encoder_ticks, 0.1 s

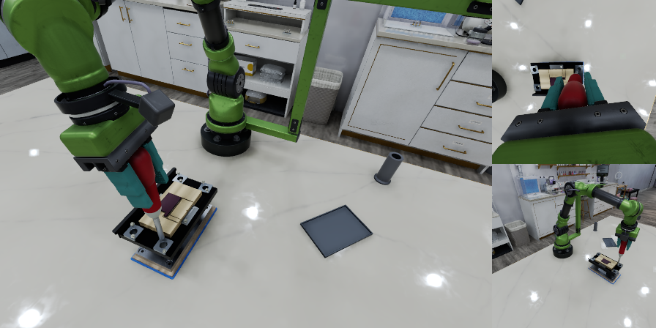R joints 1 21 7 83 -16 92 56, 434 86 232, -5 23 -97, 99 17 -1, 38. Camera 607 294 500, -70 -25 -67, -38 92 6
2056,2292,2129,2995,1867,3093,2686,38

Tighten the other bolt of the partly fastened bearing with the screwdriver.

2057,2291,2129,3007,1874,3078,2688,0
